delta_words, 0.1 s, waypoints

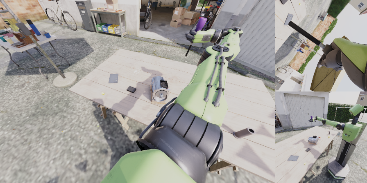R 325 220 668, -43 4 90, -90 6 -43, 0, tips 10 57 120, 19 43 117, 6 47 74, -9 35 62. Base. Head -48 50. Camera 689, 0 77 64, 100 0 0

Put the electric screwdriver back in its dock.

R left 6 down 6 away 3 tipaway 0t513526485i502490494m500498498r500502498 B453503428 E504502
